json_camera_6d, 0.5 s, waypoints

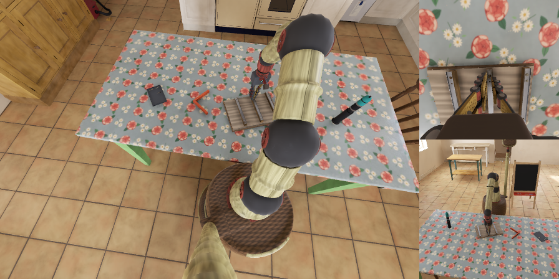R 271 -273 1003, 0 40 92, 97 -20 9, 11. Base. Camera 1623, 0 -40 -92
{"arm": {"position": [0.271, -0.273, 1.003], "rotation": [-0.223, -0.894, 0.388, 0.975, -0.205, 0.090], "gripper": 0.011}, "base": [0.000, 0.000, 0.000]}

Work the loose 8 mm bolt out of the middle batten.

{"arm": {"position": [0.270, -0.272, 1.005], "rotation": [-0.223, -0.895, 0.387, 0.975, -0.205, 0.089], "gripper": 0.011}, "base": [0.000, 0.000, 0.000]}
